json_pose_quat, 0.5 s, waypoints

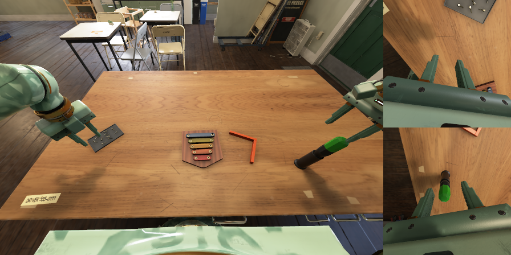R 373 -435 257, 0 1 -100, 97 24 0, 56. L 399 341 184, 0 0 -100, 80 -60 0, 36. Base. Camera 162 -1 552, 60 -1 -80, -1 -100 0
{"right": {"position": [0.373, -0.435, 0.257], "rotation": [0.003, -0.618, -0.786, -0.005], "gripper": 0.056}, "left": {"position": [0.399, 0.341, 0.184], "rotation": [0.000, 0.894, 0.449, 0.001], "gripper": 0.036}, "base": [0.000, 0.000, 0.000]}

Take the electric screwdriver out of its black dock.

{"right": {"position": [0.361, -0.485, 0.256], "rotation": [0.004, -0.854, -0.520, -0.001]}, "left": {"rotation": [-0.001, 0.894, 0.448, 0.000]}}
